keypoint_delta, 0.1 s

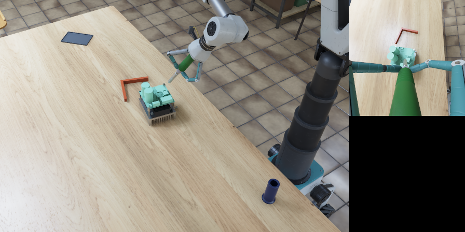R 26 905 1111, -45 84 28, 89 44 12, 21, tips 0 -19 165, 13 7 165, -17 7 166. Base. Camera 1141, 1 72 69, 100 -1 0

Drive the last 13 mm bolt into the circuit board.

R548543524484485490453477492t500517490i485490488m520483484 B500500500
